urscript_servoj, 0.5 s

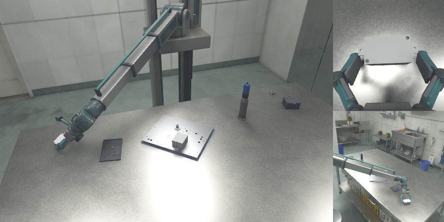R joints 42 75 245 235 -47 -72 93, 638 -750 20, -37 -60 -71, -85 52 0, 92. Torso joints 690. Base. Camera 1682 -464 831, -80 19 -57, 25 97 -4
servoj([0.7394, 1.3141, 0.245, 0.235, -0.8166, -1.2582, 1.6198])
rq_move(12)
set_torso([0.690])
set_base([0.000, 0.000, 0.0000])

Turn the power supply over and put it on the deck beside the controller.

rq_move(104)
